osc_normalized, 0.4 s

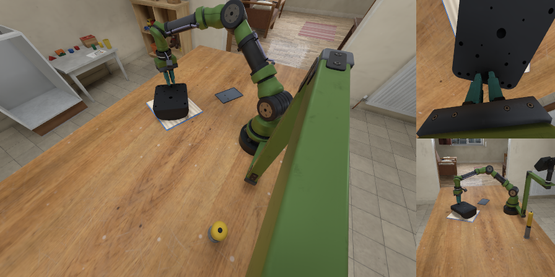R 527 -59 115, 1 0 -100, 43 90 0, 17. Camera 16 436 537, 29 -51 -81, -87 -49 0

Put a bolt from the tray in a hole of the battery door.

[-0.140, -0.099, 0.027, -0.005, 0.008, -0.404, 0.61]
